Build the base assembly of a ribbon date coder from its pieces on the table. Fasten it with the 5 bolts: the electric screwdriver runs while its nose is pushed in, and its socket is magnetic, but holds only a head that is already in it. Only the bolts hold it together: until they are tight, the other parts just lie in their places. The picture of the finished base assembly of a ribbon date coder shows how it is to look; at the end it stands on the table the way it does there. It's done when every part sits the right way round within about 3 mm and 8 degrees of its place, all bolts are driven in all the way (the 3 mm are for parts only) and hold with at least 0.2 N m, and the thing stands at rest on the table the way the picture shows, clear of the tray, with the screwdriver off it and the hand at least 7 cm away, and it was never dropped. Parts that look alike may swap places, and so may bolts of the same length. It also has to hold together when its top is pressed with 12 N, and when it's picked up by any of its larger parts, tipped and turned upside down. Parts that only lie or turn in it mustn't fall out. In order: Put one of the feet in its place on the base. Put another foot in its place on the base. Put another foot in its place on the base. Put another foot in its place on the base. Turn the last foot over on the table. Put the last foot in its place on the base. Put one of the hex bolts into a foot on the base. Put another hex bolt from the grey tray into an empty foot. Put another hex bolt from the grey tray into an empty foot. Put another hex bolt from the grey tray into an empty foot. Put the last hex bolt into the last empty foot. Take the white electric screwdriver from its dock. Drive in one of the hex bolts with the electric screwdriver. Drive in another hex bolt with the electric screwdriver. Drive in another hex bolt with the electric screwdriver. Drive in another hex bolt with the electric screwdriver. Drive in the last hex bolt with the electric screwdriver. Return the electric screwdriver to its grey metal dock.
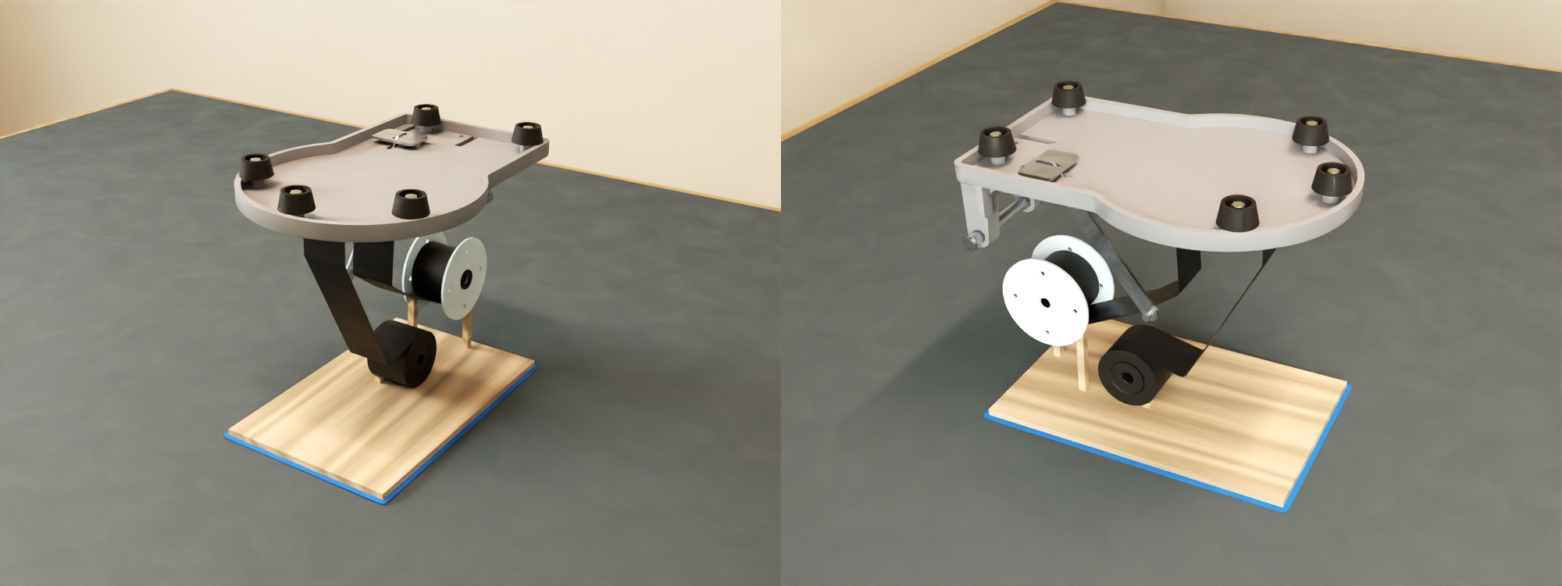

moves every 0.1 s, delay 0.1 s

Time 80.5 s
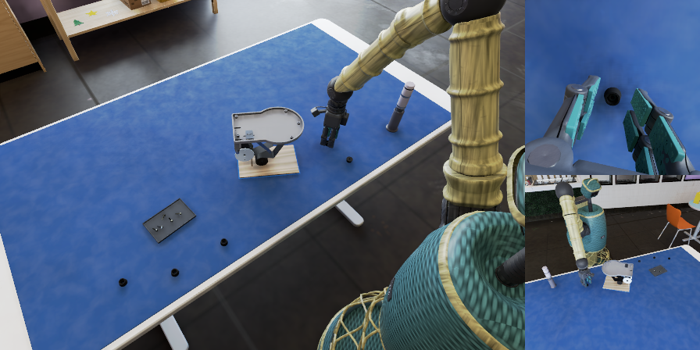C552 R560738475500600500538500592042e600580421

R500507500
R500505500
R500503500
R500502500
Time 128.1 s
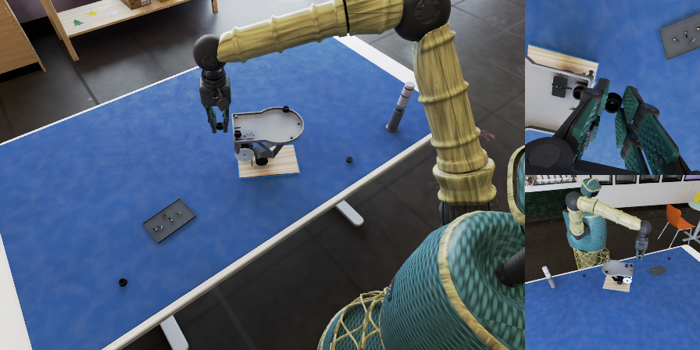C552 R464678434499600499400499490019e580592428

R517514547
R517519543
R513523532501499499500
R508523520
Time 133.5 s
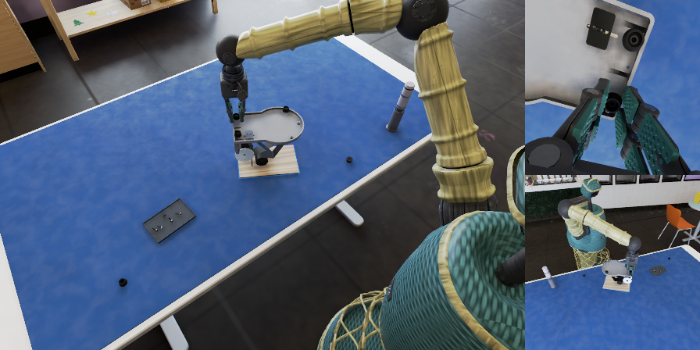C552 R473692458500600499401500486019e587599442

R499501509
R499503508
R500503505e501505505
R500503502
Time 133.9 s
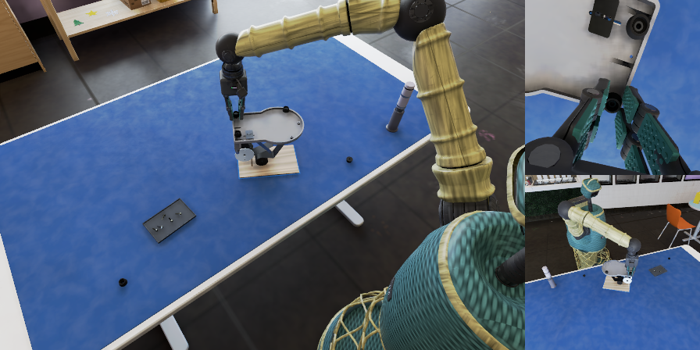C552 R473693462500600499401500487019e587601444

R500502500
R500501499
R500501499500500500515
hold
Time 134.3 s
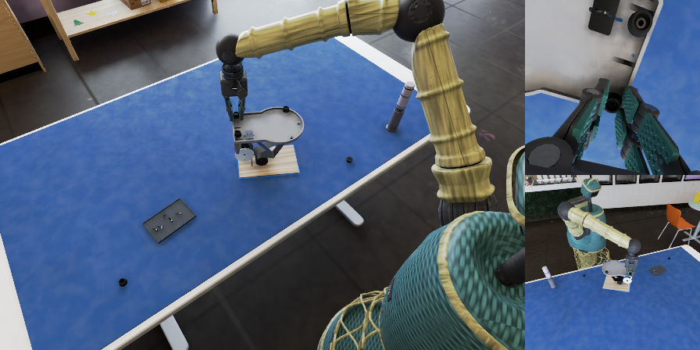C552 R473694462500600499401500487019e587602445

hold
hold
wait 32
R500498500
R500491500
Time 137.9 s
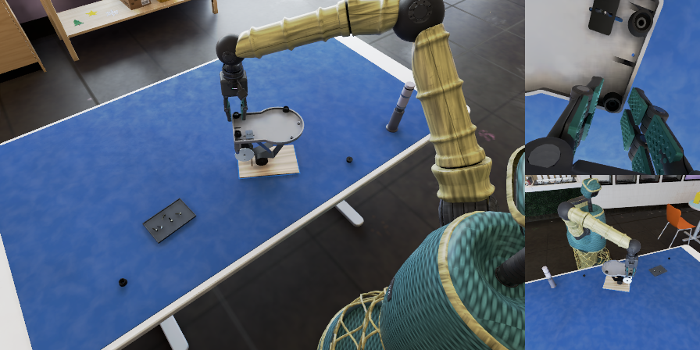C552 R473694462500600499401500487034e587602445

R498484497
R491481484
R482483471
R475488461500499500500
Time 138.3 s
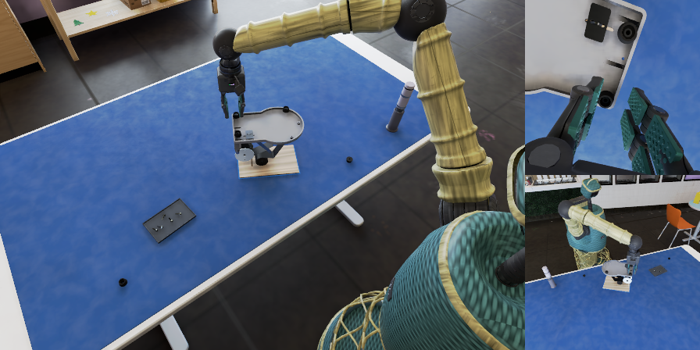C552 R470687458500600499401499486034e586600442

R473494457500497500500
R471498455500494500500
R470500454500491500508
R471502453500487500500
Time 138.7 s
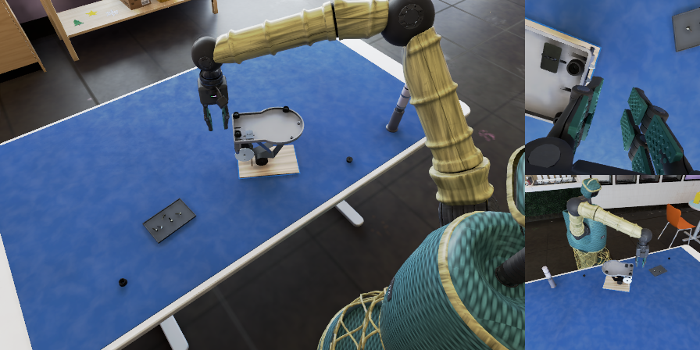C552 R458685439500600499402500480034e576598433

R473503454500485501500
R474504454500482501500
R473504454500480500500
R472505454500479500500
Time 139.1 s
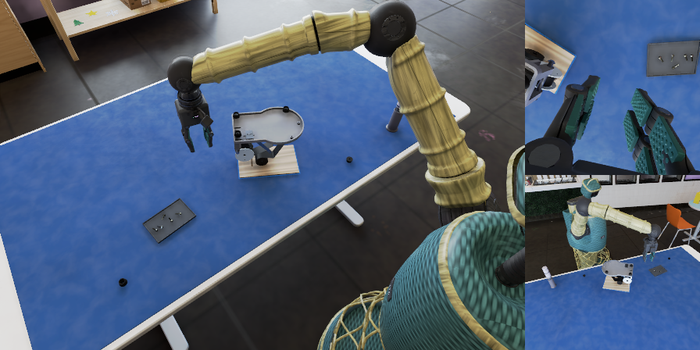C552 R446686419500600500410500457042e565600425

R472507455499480500500
R473508456499480501500e472515487
R473509456500480501500
R472510455500479501500
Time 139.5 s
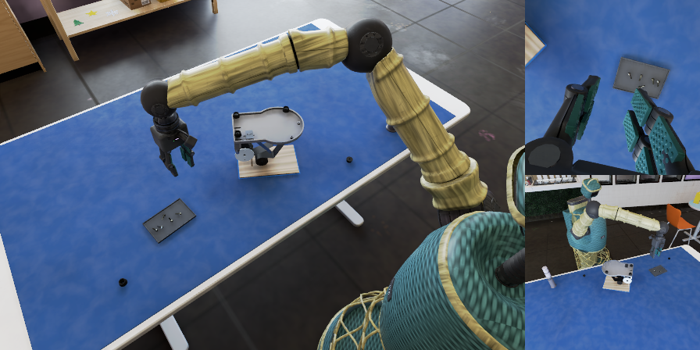C552 R436689402500600500425500434042e552606418

R472511455500479500500
R473513456499479500500
R474514457499480501500
R474516456500480501500
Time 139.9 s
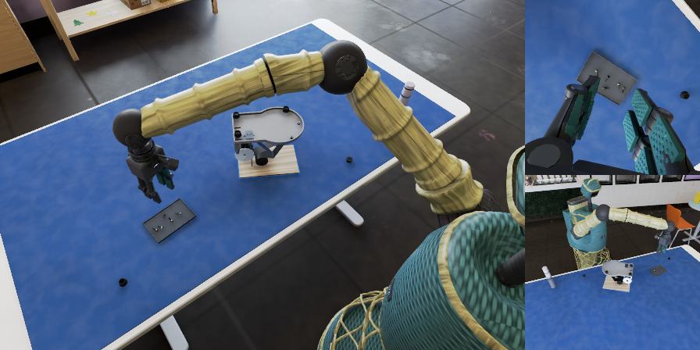C552 R422694381500600499453500412042e538613409

R474517456500480501500
R475520457500480501500
R476521458500481501500
R476523459500483501500
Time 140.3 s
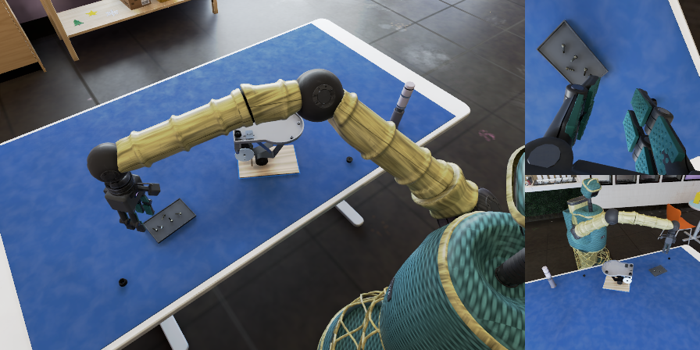C552 R411702362500600500481500402042e526624397

R475526460500485500500
R477530463500489500500e476535472
R479533466500492501500
R481538471500495501500
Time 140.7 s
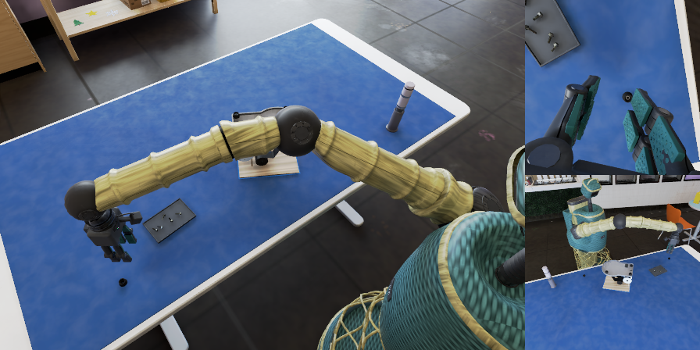C552 R402712347501600500500500400042e514638384

R483542476500498501500
R488540484
R494534492
R498523497
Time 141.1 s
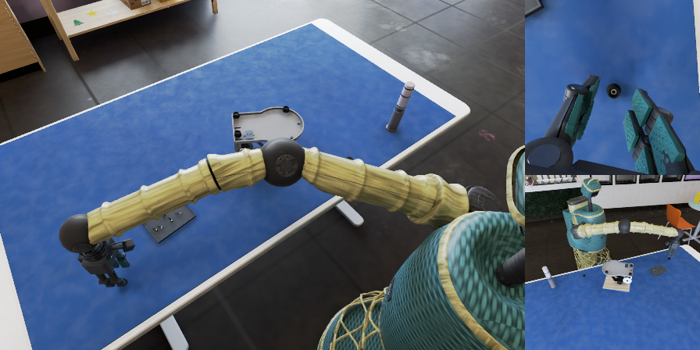C552 R394731336501600500505500400042e507653373

R499515499
R500507500
hold
R500499501
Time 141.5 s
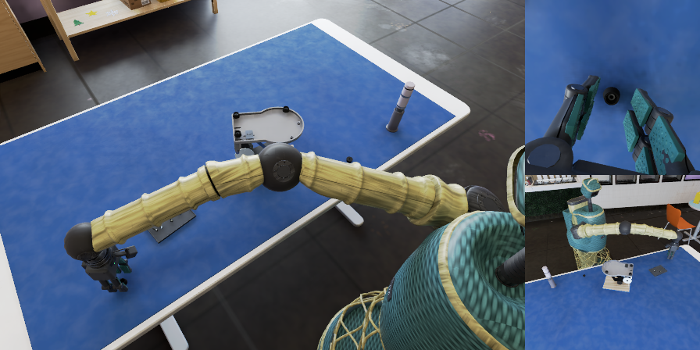C552 R394737335500600500505500400042e506656372

hold
hold
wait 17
R500503500
R500507499
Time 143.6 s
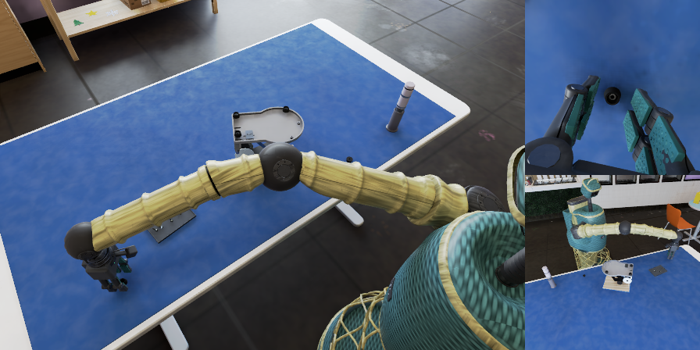C552 R394737335500600500504500400042e506656373

R500509499
R500508500
R500506500
R500504500
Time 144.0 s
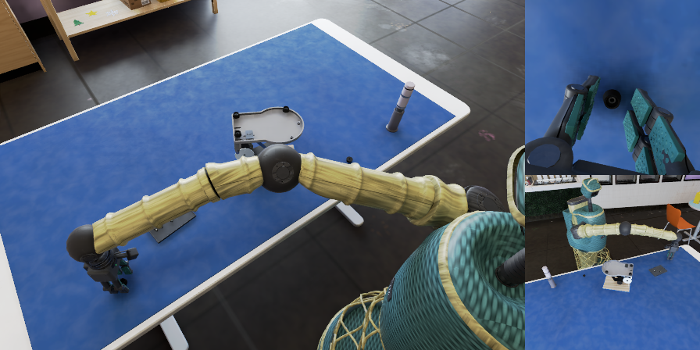C552 R394740335500600500504500400042e506658372

R500503500
R500501500499500500469
hold
R501500500
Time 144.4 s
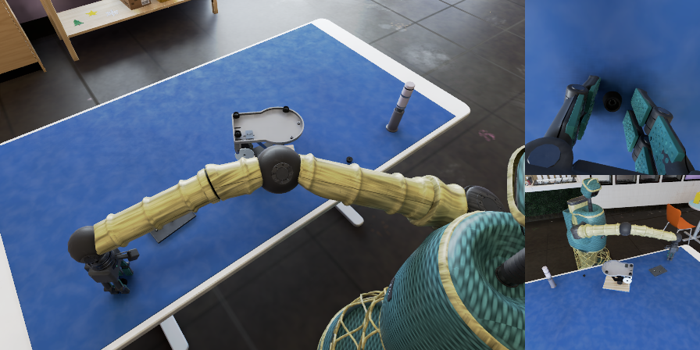C552 R394742335500600499504499400033e505659373

hold
hold
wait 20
R500499500
R500492500
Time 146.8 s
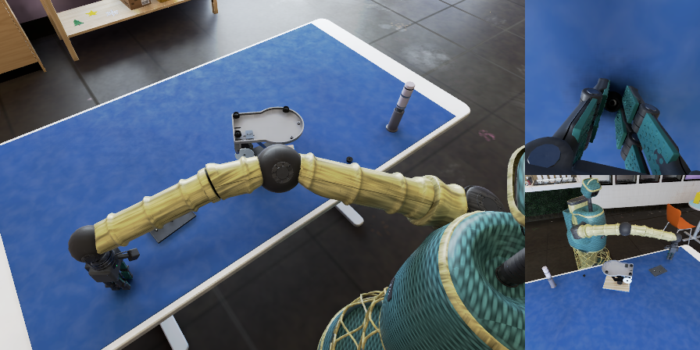C552 R394742335500600499504499400020e505659373

R500482501
R503470504
R507461507
R516457513e514466520
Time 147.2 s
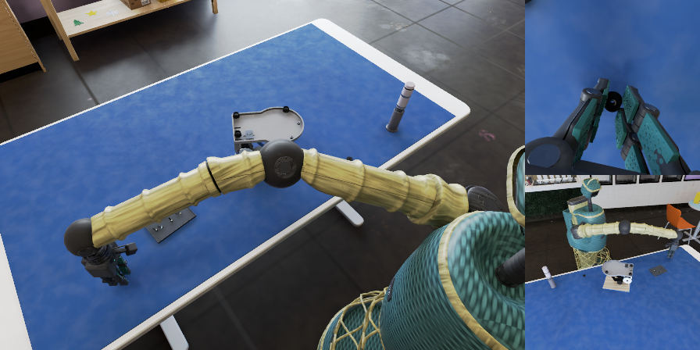C552 R395732337499600499504499400020e507654374

R525457518
R531460524
R534465527
R536471529
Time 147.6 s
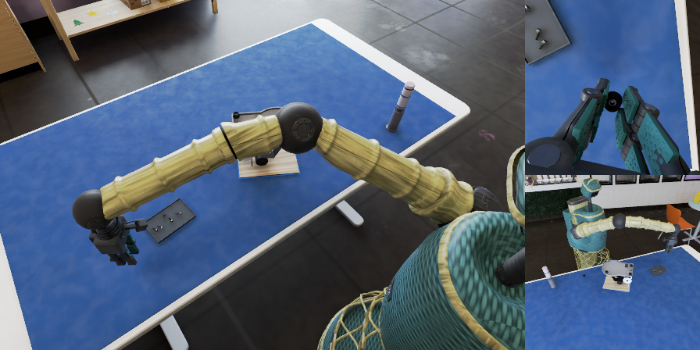C552 R406715345499600499504499400020e515637385

R538474530e531467538
R540477532
R541479533
R541481532
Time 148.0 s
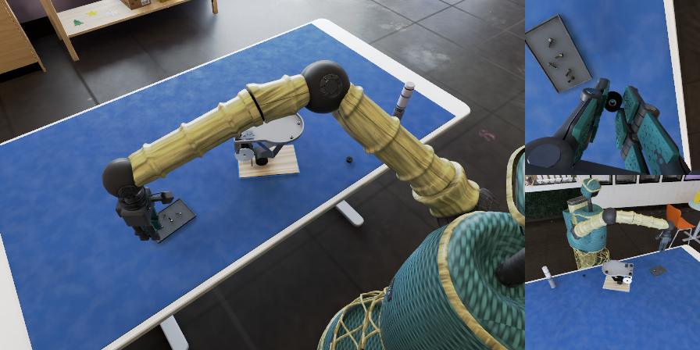C552 R422704358499600499505499400020e529621401

R541483532
R541485533
R542486535
R543487536e540486535
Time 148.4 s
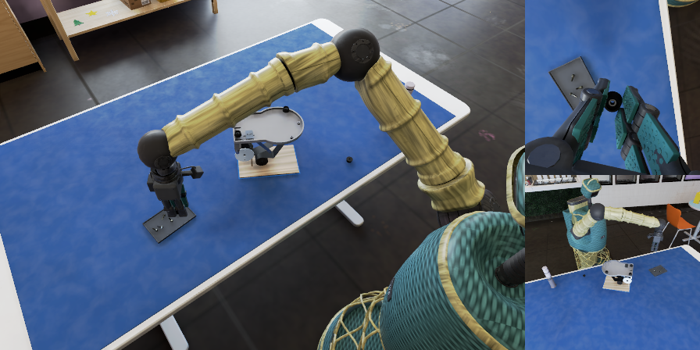C552 R440697372499600499504499400020e546610416

R542489536
R542490536
R543491535
R542491533
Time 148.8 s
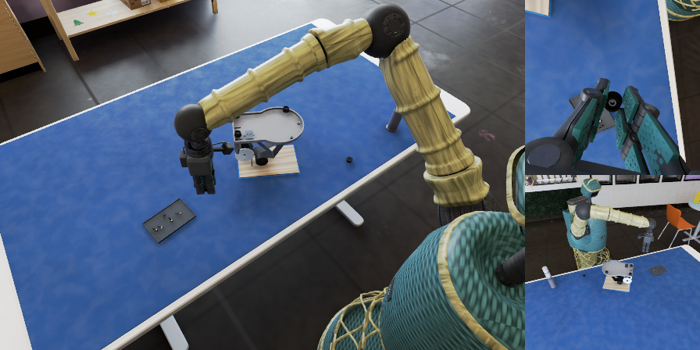C552 R458692388499600499504499400020e564604431

R542492532
R542493532
R542493533
R541494534e544504527
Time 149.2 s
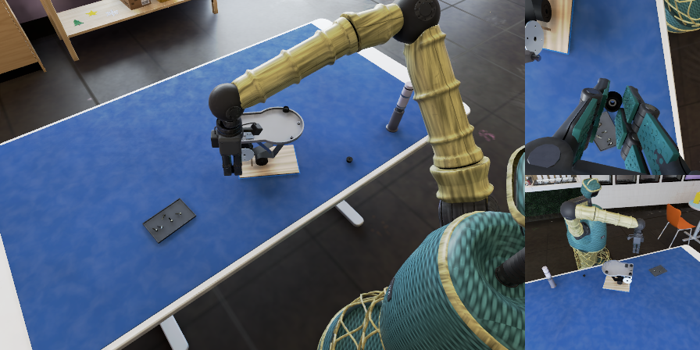C552 R477689401499600499504499400020e584602442

R541495534
R543497534
R543498533
R543499534
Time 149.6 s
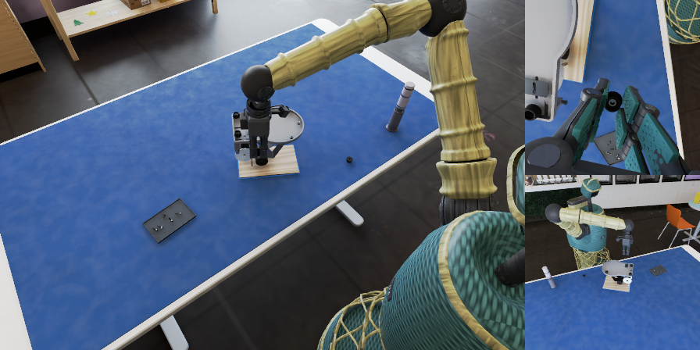C552 R492687414499600498505498400020e604604454

R543501535501500499500
R542503534e547521522
R540504532
R533507526e534534525
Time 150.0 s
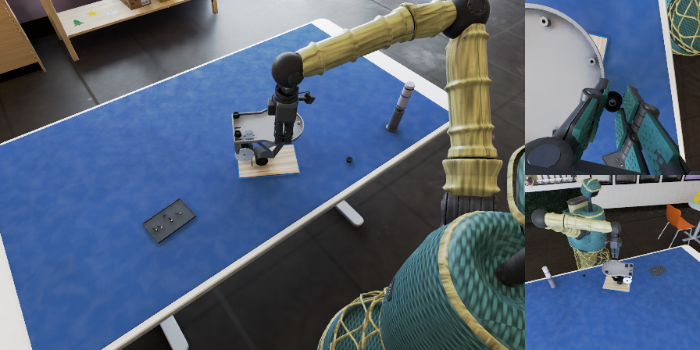C552 R513687430499600499505499400020e625611464

R525509520e523543528
R515511514e513535522
R508509507e505521513
hold
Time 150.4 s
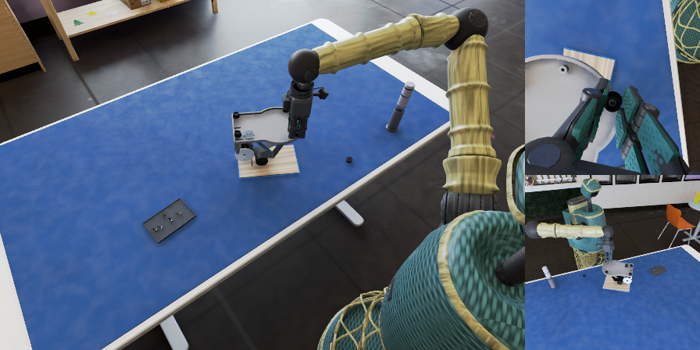C552 R523691438499600499505499400020e637627474

R500501499
hold
hold
hold
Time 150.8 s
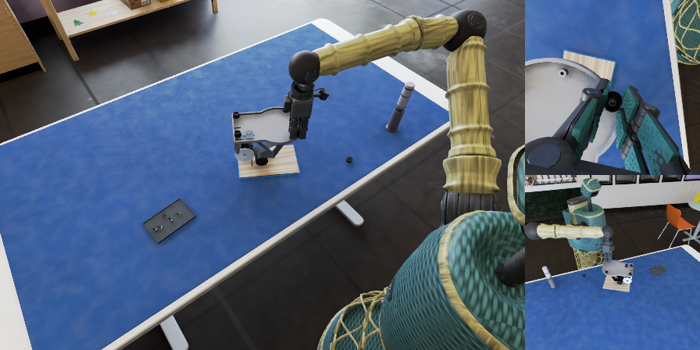C552 R523692438500600499505499400020e637628475

hold
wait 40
R497500499e497503501
R492500500
R490501500e490505503
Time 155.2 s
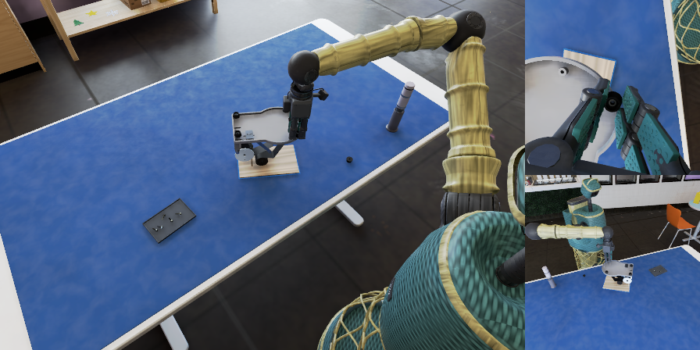C552 R522692438500600499505499400020e637629475

R492501499e491508505
R496503500
R498503500
R499502500
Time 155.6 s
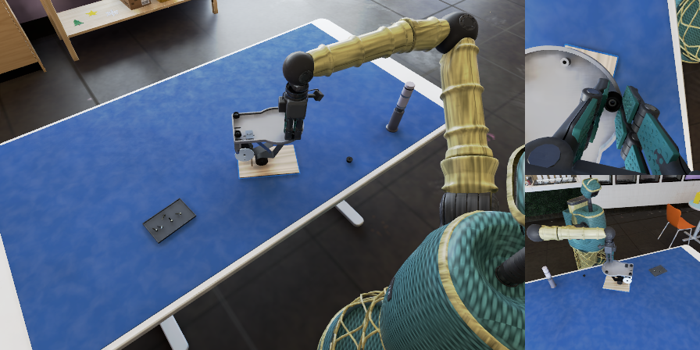C552 R519693439500600499505499400020e633631477

R500502500
R500501500500500500515
hold
hold
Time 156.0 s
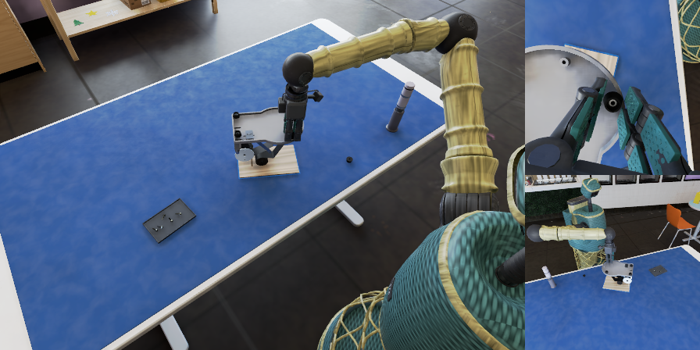C552 R519694439500600499505499400036e633631477

hold
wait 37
R500499499
R500496499
R500492499
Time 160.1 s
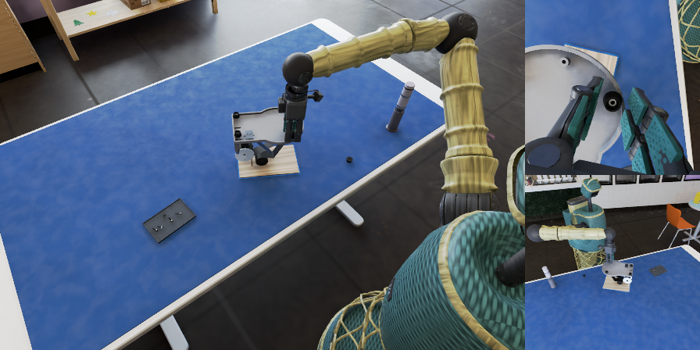C552 R519694439500600499505499400035e633631477

R500488500e500489502
R500484500e499483502
R500481499e499478502
R500478499e500477501
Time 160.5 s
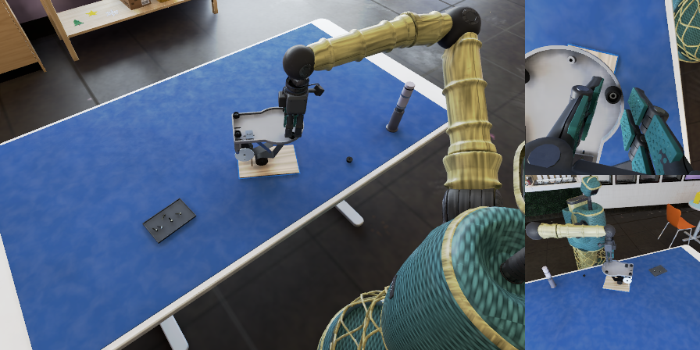C552 R519688439500600499505499400035e633627477

R500474499e500474501
R500471499e500471501
R500468499e499467502
R500466499e499464503
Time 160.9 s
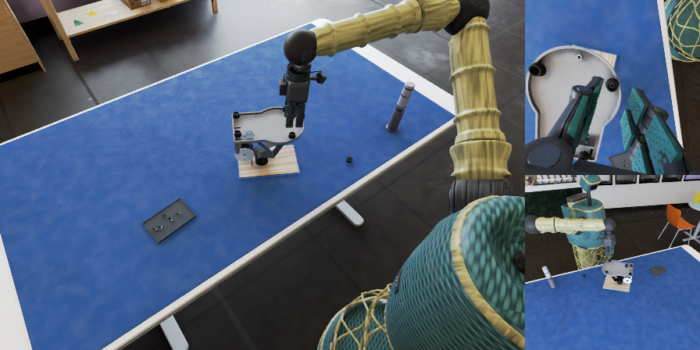C552 R519676439500600499505499400035e633616476

R500464500e499461505
R500463500e498458507
R500462499e497456509
R500461499e497454512
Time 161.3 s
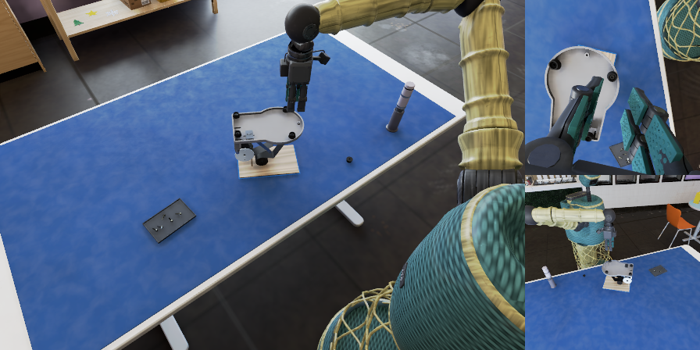C552 R519660439500600499505499400035e634602474

R500462499e496452515
R501463499e495451518
R501464500e495450520
R500465500e495449523
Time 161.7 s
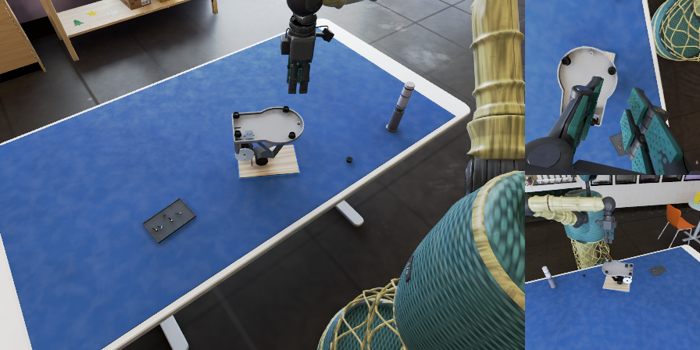C552 R519644439500600499505499400035e634588471

R500466499e493449525
R500469499e493450527
R500472500e493451529
R501475500e493453530
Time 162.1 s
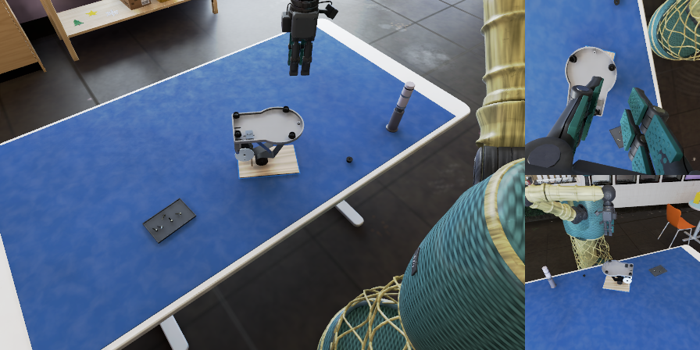C552 R519630439500600499505499400035e635575469

R501479499e493456531
R501483499e493459531
R501486500e493464531
R500490500e493469530
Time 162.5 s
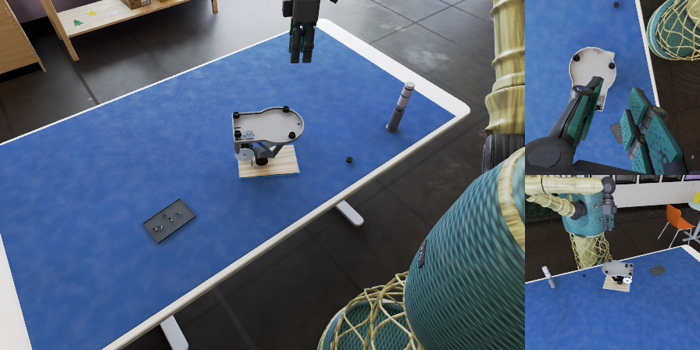C552 R519621439500600499505499400035e635565470

R500495500e493475528
Re494481525
Re496486522
R501500499e496489518
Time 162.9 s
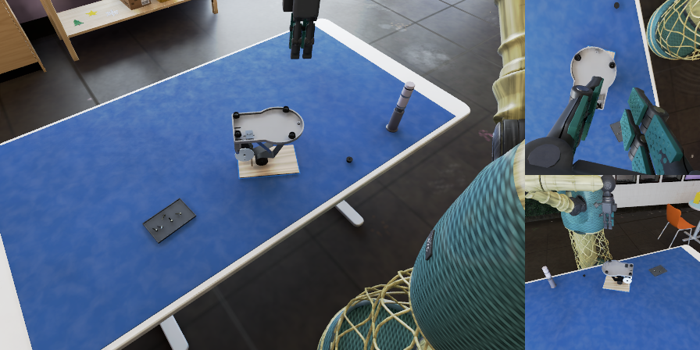C552 R519619439500600499505499400035e634560473

Re497492513
Re498495509
hold
hold
